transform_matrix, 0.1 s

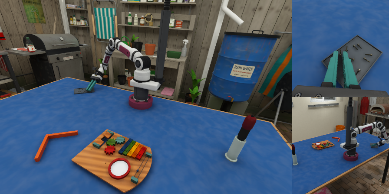R 11 -442 19, 82 -5 -57, -6 -100 0, 11. Camera 786 292 485, -85 -28 -46, -34 94 7
matrix: 0.572 -0.064 0.818 0.011 -0.041 -0.998 -0.050 -0.442 0.819 -0.005 -0.573 0.019; gripper: 0.011

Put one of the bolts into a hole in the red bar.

matrix: 0.570 -0.095 0.816 0.014 -0.058 -0.995 -0.075 -0.442 0.819 -0.005 -0.573 0.016
